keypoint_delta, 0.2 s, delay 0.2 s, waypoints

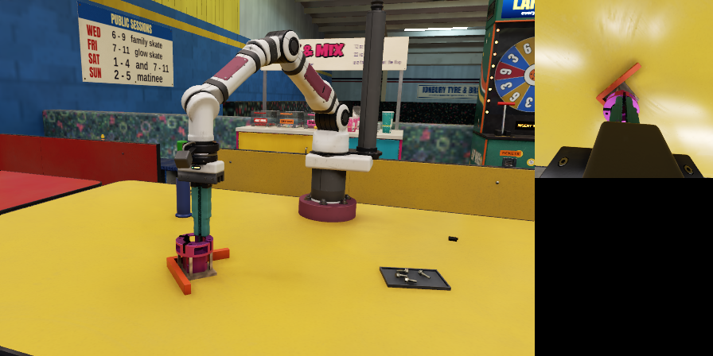R -125 260 752, 0 100 -1, 95 0 -31, 5. Camera 340, 0 20 98, 100 -2 0

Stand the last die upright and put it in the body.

R502497500491501502506501498
